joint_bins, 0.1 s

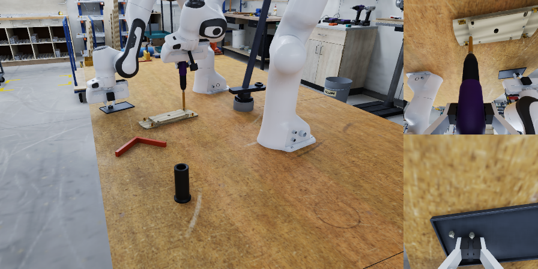R joints 22 36 -8 120 12 24 -96, 614 -240 15, 0 0 -100, -98 -17 0, 6. L joints 32 -16 27 156 60 22 -78, 305 -13 238, 4 -48 -88, 100 9 0, 34. Camera 692 1173 509, -33 -84 -44, -93 37 0

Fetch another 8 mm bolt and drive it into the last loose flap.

128 128 128 128 128 128 128 26 128 128 128 128 128 128 128 0
